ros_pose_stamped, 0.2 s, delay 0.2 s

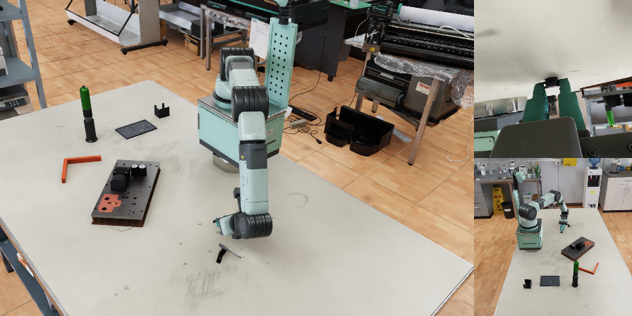R 295 254 22, -20 -78 -59, 97 -24 0, 17. Camera 1001 1020 933, -59 -60 -54, -74 68 5
pose: {position: {x: 0.2948, y: 0.2541, z: 0.0219}, orientation: {x: 0.702, y: 0.548, z: -0.359, w: 0.278}}
gripper: {position: 0.0167}

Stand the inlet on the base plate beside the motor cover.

pose: {position: {x: 0.2948, y: 0.2541, z: 0.0263}, orientation: {x: 0.703, y: 0.548, z: -0.359, w: 0.278}}
gripper: {position: 0.0066}
